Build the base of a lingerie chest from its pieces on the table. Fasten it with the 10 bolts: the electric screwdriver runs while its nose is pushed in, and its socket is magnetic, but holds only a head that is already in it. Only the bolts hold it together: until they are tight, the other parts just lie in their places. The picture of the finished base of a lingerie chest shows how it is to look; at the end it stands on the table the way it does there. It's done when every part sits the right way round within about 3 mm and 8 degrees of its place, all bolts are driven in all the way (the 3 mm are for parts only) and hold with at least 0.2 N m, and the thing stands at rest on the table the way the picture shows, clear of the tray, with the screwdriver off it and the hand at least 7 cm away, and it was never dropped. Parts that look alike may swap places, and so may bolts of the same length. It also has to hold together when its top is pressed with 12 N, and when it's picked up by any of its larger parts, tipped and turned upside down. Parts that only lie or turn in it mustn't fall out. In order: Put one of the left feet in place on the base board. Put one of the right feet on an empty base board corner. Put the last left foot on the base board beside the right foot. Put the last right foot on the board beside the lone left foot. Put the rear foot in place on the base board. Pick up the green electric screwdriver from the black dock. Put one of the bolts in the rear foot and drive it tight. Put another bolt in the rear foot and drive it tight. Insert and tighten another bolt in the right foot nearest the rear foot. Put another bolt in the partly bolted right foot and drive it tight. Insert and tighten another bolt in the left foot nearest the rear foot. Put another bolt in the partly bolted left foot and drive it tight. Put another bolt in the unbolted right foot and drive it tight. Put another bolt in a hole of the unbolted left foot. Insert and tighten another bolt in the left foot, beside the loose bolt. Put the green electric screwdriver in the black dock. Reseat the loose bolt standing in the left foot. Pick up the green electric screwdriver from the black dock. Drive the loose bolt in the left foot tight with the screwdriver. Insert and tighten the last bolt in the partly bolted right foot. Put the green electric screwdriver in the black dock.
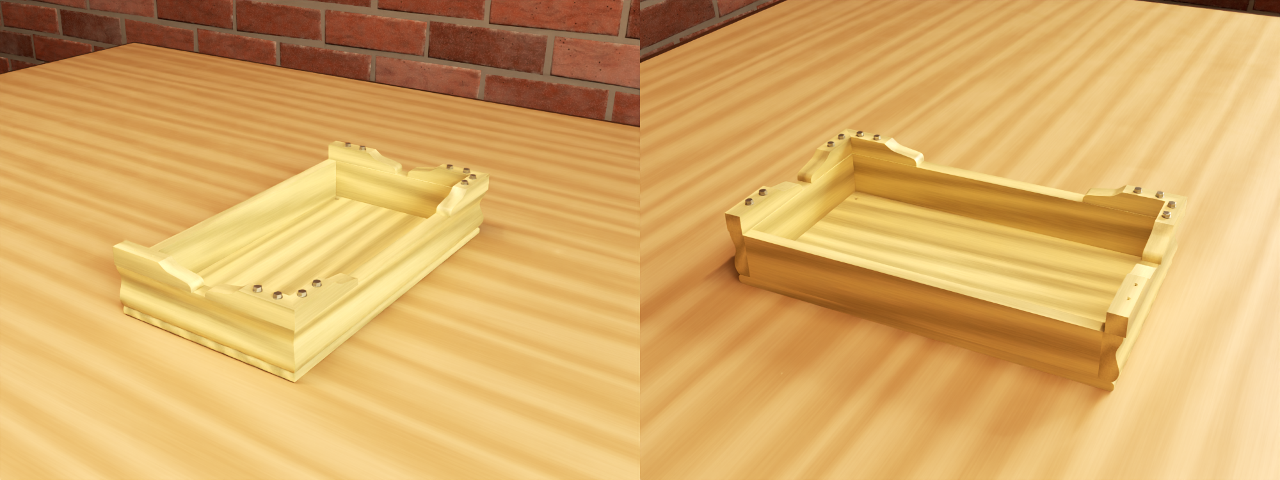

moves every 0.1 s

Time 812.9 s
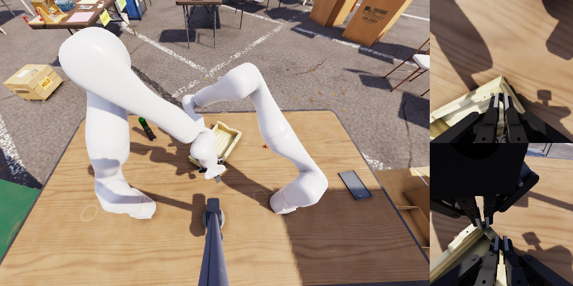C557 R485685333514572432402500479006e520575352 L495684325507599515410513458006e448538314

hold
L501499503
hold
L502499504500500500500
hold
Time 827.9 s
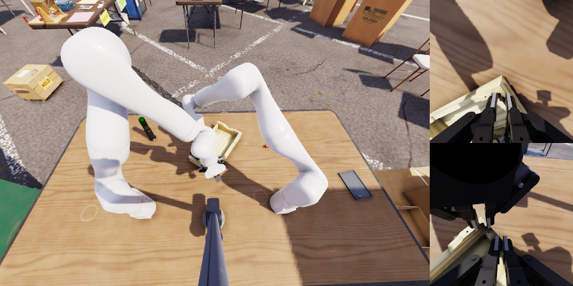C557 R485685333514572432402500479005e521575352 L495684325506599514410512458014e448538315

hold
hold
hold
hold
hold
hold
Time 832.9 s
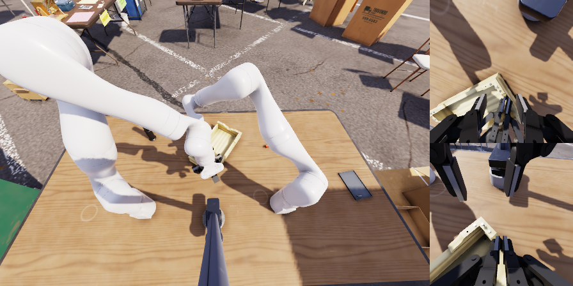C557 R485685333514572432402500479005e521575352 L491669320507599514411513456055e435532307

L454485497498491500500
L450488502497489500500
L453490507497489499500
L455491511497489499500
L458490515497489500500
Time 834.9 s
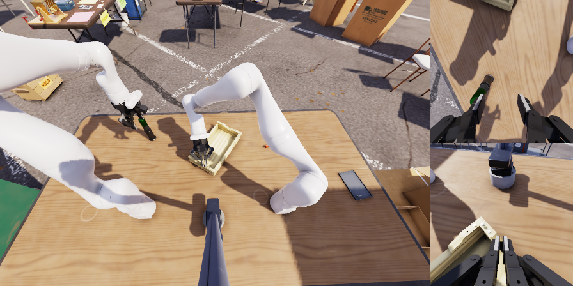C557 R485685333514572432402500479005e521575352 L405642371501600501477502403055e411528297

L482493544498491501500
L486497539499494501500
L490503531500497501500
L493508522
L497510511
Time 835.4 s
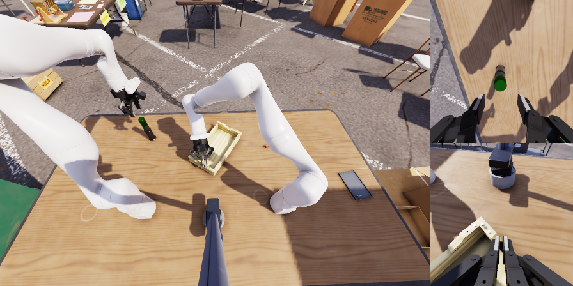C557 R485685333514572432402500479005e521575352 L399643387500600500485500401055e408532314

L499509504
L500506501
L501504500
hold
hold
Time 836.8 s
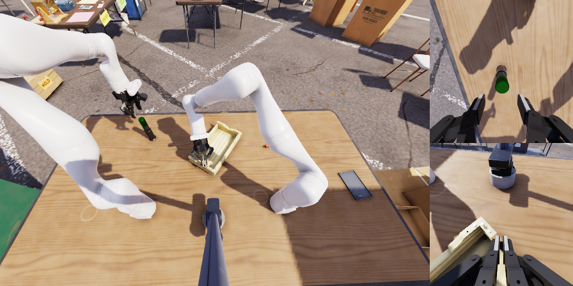C557 R485685333514572432402500479005e521575352 L399645387500600500485500401055e407533316

hold
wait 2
L500501500
L500503500
L500507500
L500512499
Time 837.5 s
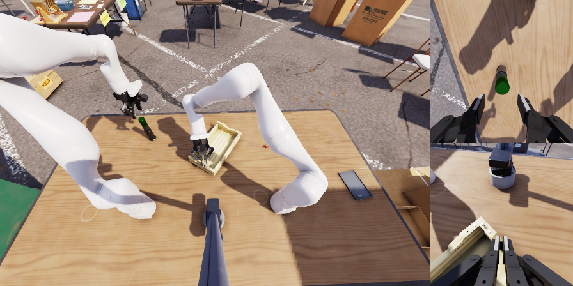C557 R485685333514572432402500479005e521575352 L399647387500600500485500401055e407533316

L500518499
L500524499
L501528499
L501526499
L501522500
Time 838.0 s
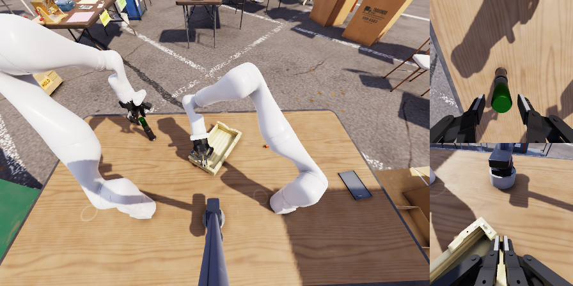C557 R485685333514572432402500479005e521575352 L399660387500600500485500401055e406535322

L500517500
R500504499 L500513500
L500510500
L500507500
L500504501
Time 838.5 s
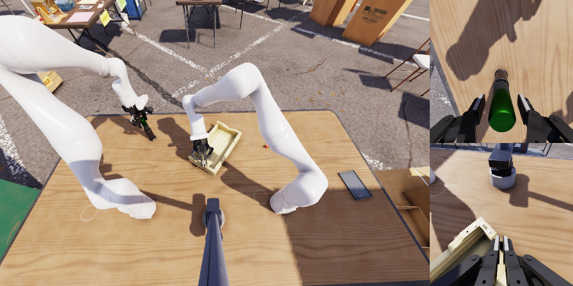C557 R485685333514572432402500479005e521575352 L399665387500600500485500401055e406537325

L500503500
L500503500
hold
L500501500e504500502
L500501500500500500460
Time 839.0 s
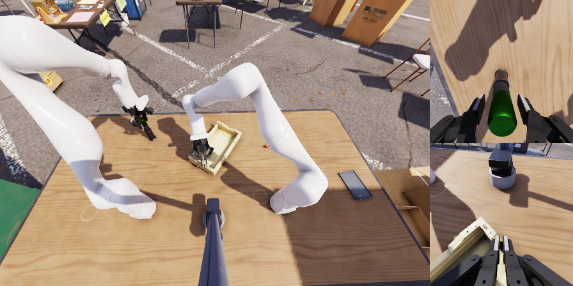C557 R485685333514572432402500479005e521575352 L399666387500600500485500401055e406537326

L500500500500500500460
L499500500500500500460
L500500500500500500460
L500500500500500500490
L500500500500500500490
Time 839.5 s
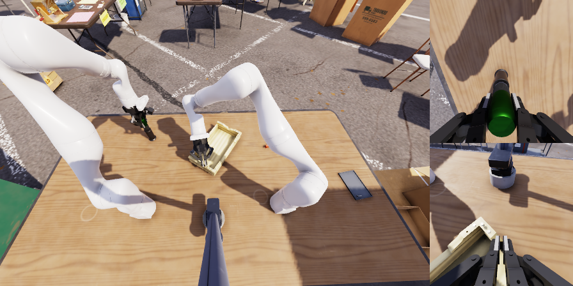C557 R485685333514572432402500479005e521575352 L399667387500600500485500401033e406537326

L500500500500500500490
hold
hold
hold
hold
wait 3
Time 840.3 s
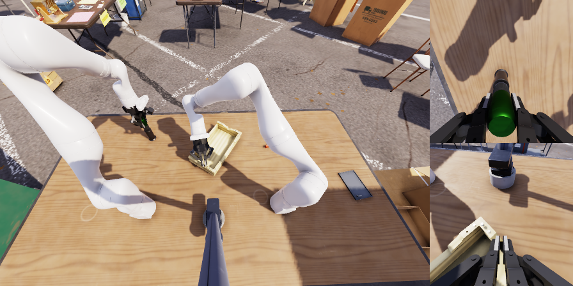C557 R485685333514572432402500479005e521575352 L399667387500600500485500401033e406537326

hold
hold
hold
hold
hold
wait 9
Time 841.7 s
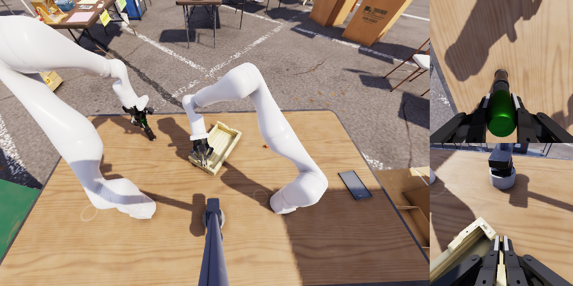C557 R485685333514572432402500479005e520575352 L399667387500600500485500401033e406537326

hold
hold
hold
hold
hold
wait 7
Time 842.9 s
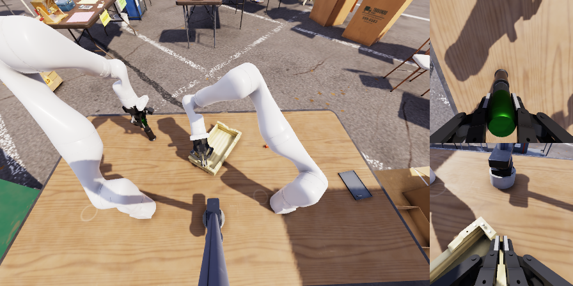C557 R485685333514572432402500479005e521575352 L399667387500600500485500401033e406537326

hold
hold
hold
hold
hold
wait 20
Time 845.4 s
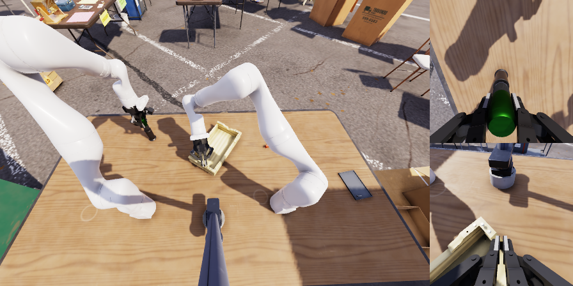C557 R485685333514572432402500479005e521575352 L399667387500600500485500401033e406537326

hold
hold
hold
hold
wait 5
L500497500
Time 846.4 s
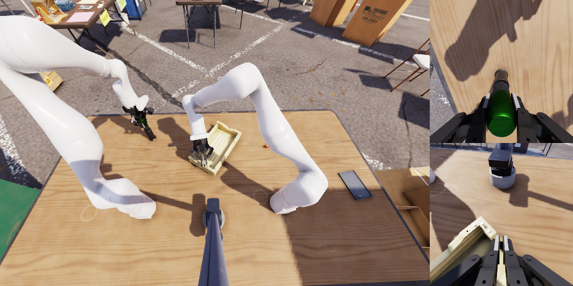C557 R485685333514572432402500479005e521575352 L399667387500600500485500401033e406537326

L500492500
L500484500
L500477501
L500469501
L500462500
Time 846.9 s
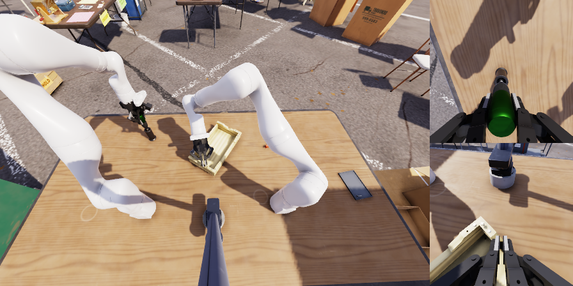C557 R485685333514572432402500479005e521575352 L399658387500600500485500401033e407535321

L500453500500499500500
L500447500499498500500
L501446499500493500500
L502449495500488500500
L504454491500482500500
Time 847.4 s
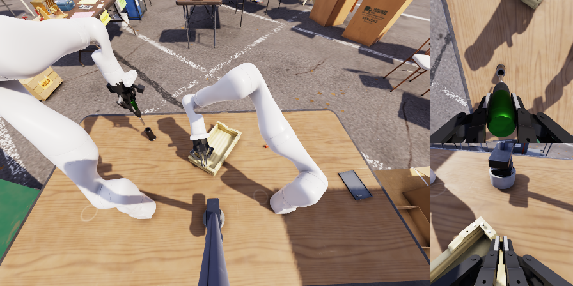C557 R485685333514572432402500479005e520575352 L400634386500600500492500400033e409531310

L505457489499479500500
L507462483499477500500
L508466478500477500500
L511474472500477500500
L513480469500478500500
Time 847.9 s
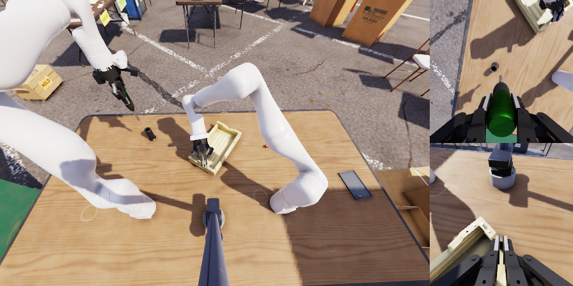C557 R485685333514572432402500479005e521575352 L404613376500600500535500406033e412528298

L516487469500479500500
L518490471500480500500
L520493473499481500500
L521493475499482500500
L523495476500482500500
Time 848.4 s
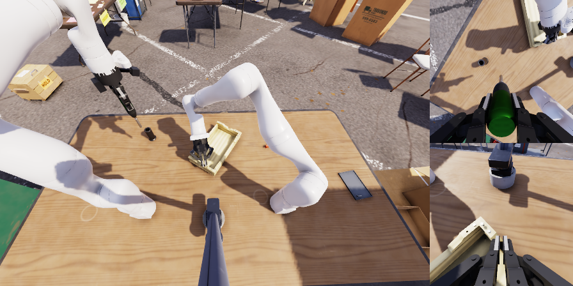C557 R485685333514572432402500479005e521575352 L413608361500600500567500425033e413527282

L524496478500482500500
L524497479500483500500
L524497480499483499500
L525498481500482499500e503501485
L526498482500482500500
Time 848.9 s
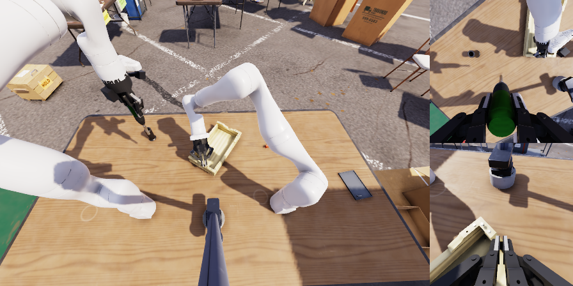C557 R485685333514572432402500479005e521575352 L426606350500600500587500451033e413527272

L527499483500482500500e505501487
L527498483500482500500
L527499483500482500500e507502488
L528499482500482499500
L528499482500482499500e509502488
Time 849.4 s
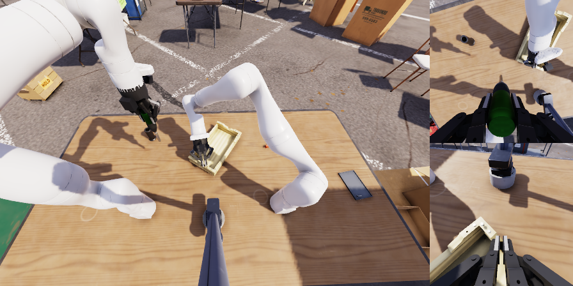C557 R485685333514572432402500479005e521575352 L440606340500600500598500482033e416528266

L528500482500482500500e511502489
L530501482500481500500e513502489
L531502483500481500500e515503489
L532504484500480499500e518503490
L532506485500479499500e523505488
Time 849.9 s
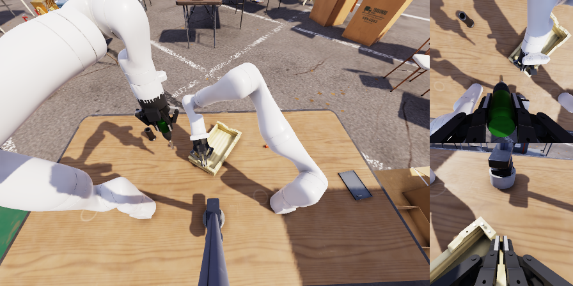C557 R485685333514572432402500479005e520575352 L454607332499600500599501514033e423529260

L534509486500478499500e533507485
L536512487500477500500e538510485
L536516490500477500500
L534519493501477499500
L533523497501477499500
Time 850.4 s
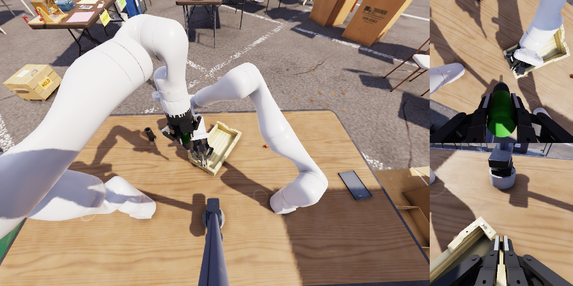C557 R485685333514572432402500479005e520575352 L474616325499600500583501556033e442534254

L532526500500477499500
L530529502500477499500
L527531503501478499500
L525531502501482499500
L522529502501487499500
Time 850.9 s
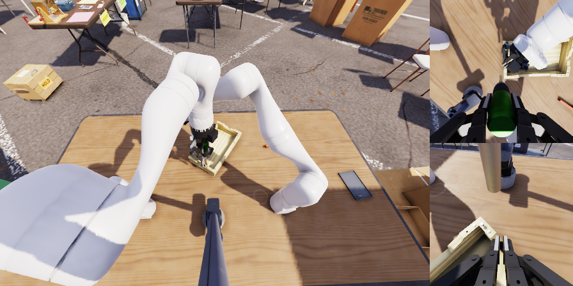C557 R485685333514572432402500479005e520575352 L490632325499600499555501584033e465544251

L517527502500492499500
L512524502500496499500
L507520502
L503516500
L501512500
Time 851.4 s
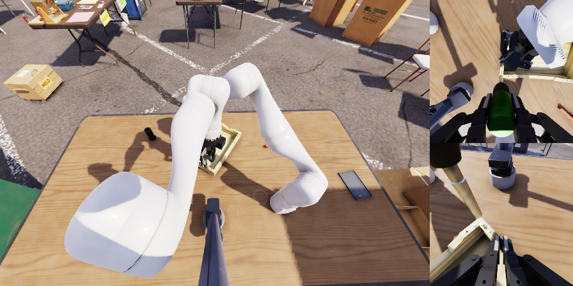C557 R485685333514572432402500479005e521575352 L496645325500600499548501588033e475551252

L500508500
L499506500
L500504500
L500503500
hold
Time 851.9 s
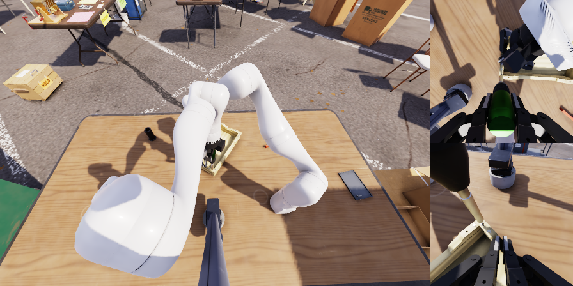C557 R485685333514572432402500479005e520575352 L496648325500600499548500588033e476552251

L500501500
hold
hold
hold
hold
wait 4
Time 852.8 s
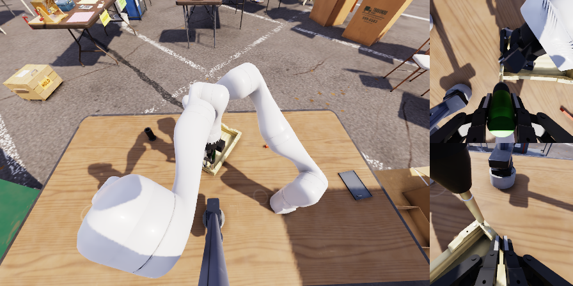C557 R485685333514572432402500479005e520575352 L496649325500600499548500588033e477552251

hold
hold
hold
hold
hold
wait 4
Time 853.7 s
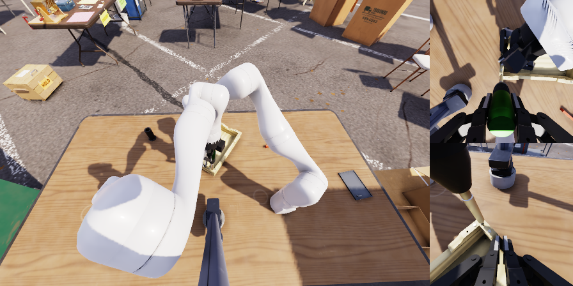C557 R485685333514572432402500479005e520575352 L496649325500600499548500588033e476552251

hold
hold
hold
hold
hold
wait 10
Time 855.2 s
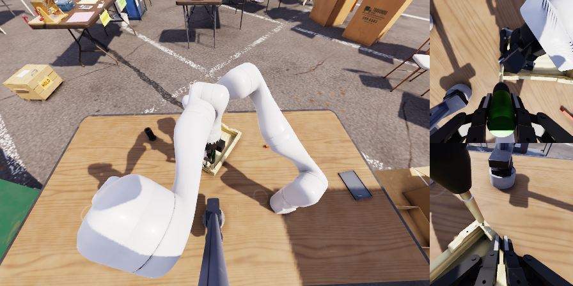C557 R485685333514572432402500479005e521575352 L496649325500600499548500588033e477552251

hold
hold
hold
hold
hold
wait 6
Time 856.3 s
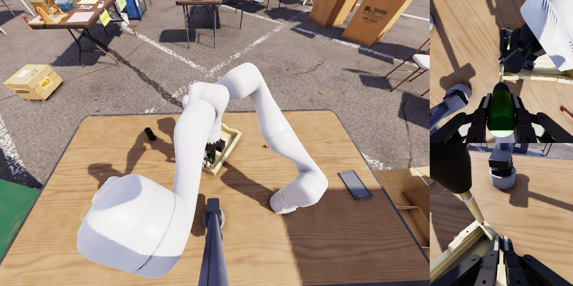C557 R485685333514572432402500479005e521575352 L496649325500600499548500588033e477552251

hold
hold
hold
hold
hold
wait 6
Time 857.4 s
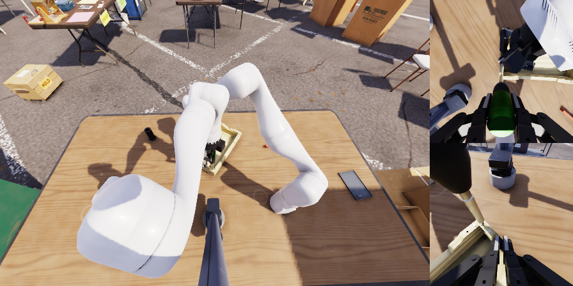C557 R485685333514572432402500479005e521575352 L496649325500600499548500588033e477552251

hold
hold
hold
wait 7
L499500501
L499502502
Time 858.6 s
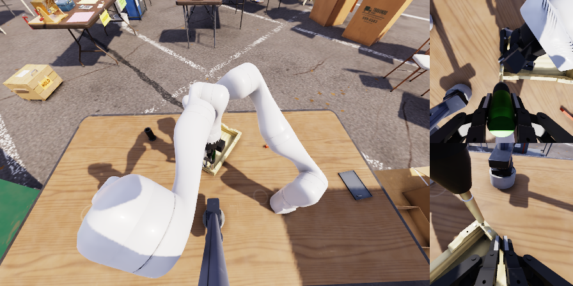C557 R485685333514572432402500479005e521575352 L495649326500600499548500588033e477552252

L499503502
L500502501
L500502501
L500502501
L500502500
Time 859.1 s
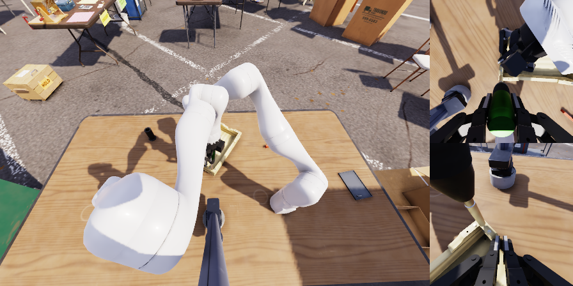C557 R485685333514572432402500479005e521575352 L495650326500600499548500588033e478552252

L500501500
L500501500
L500501500
L500502500
L500503500
L499503499
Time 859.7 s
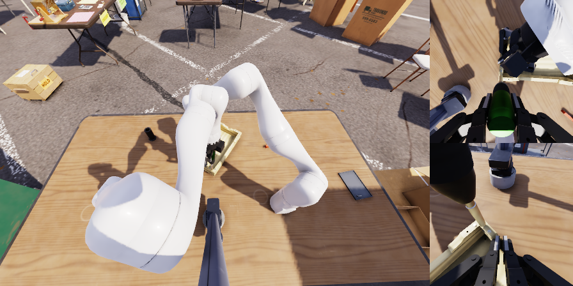C557 R485685333514572432402500479005e521575352 L495651326500600499548501588033e478553252

hold
hold
L500502499
L501502499
hold
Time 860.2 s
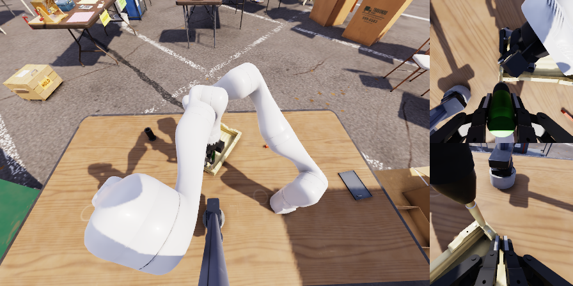C557 R485685333514572432402500479005e521575352 L495651326500600500548500588033e478553252

L501502500
hold
L500502501
hold
L499502500
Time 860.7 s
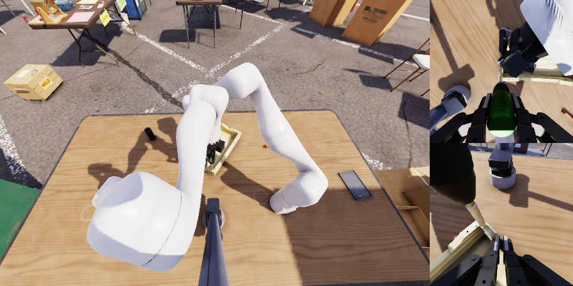C557 R485685333514572432402500479005e521575352 L495651326500600499548501588033e478553253

hold
L499502499
hold
L500502499
hold
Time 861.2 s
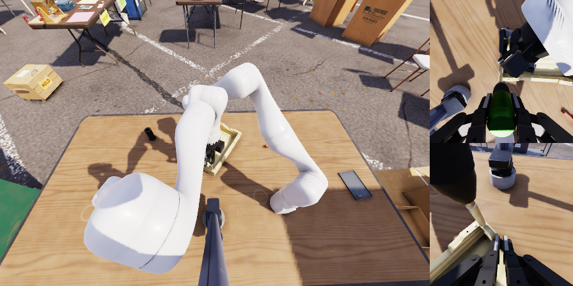C557 R485685333514572432402500479005e521575352 L495651326500600499548500588033e478552252

hold
L500502500
hold
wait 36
L500503499
L500504499
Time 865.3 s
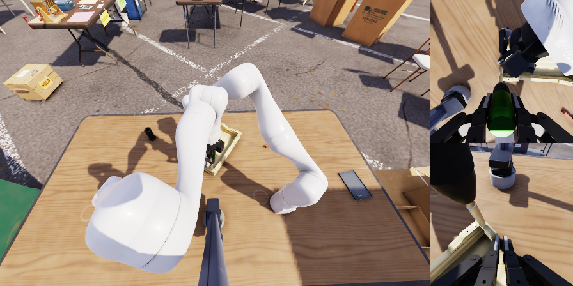C557 R485685333514572432402500479005e521575352 L495651326500600499548501588033e478553252

hold
L501504500
L501505500
L500505500
hold
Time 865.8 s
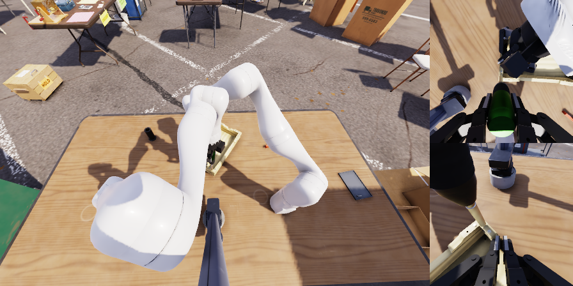C557 R485685333514572432402500479005e520575352 L495652326500600499548501588033e479553253

L499504500
hold
L499505499
hold
hold
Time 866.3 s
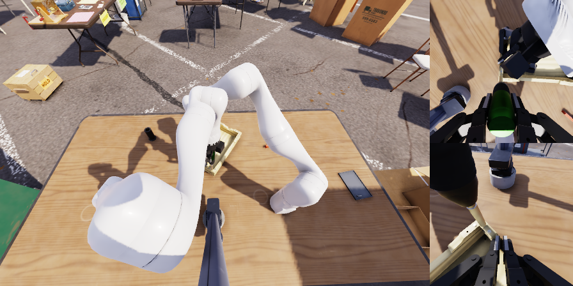C557 R485685333514572432402500479005e521575352 L495652326500600499548500588033e478553252

L500504499
hold
L500504500
hold
hold
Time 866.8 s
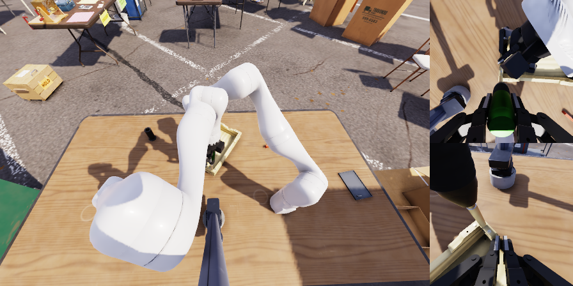C557 R485685333514572432402500479005e521575352 L495652326500600499548501588033e478553253

L500504499
hold
hold
hold
hold
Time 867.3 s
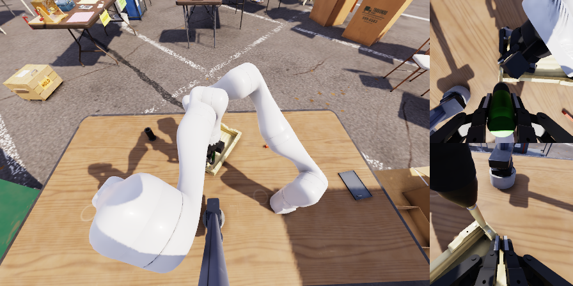C557 R485685333514572432402500479005e521575352 L495652326500600499548501588033e478553252

hold
hold
hold
hold
hold
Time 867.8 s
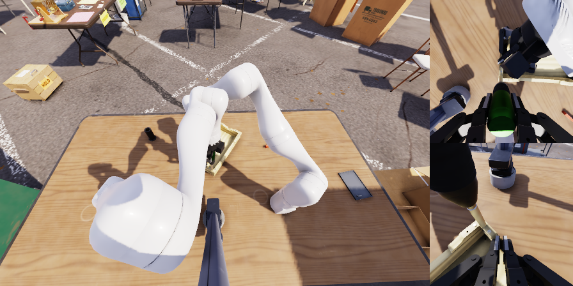C557 R485685333514572432402500479005e521575352 L495652326500600499548501588033e478553252

hold
hold
hold
hold
hold
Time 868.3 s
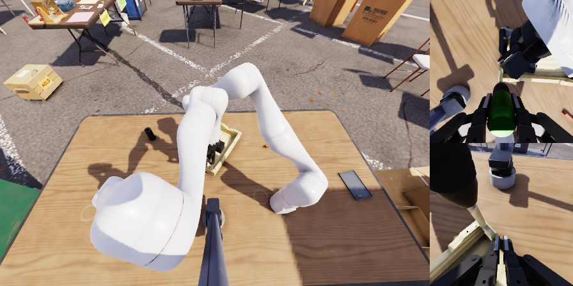C557 R485685333514572432402500479005e521575352 L495652326500600499548501588033e479553253

hold
hold
hold
hold
hold
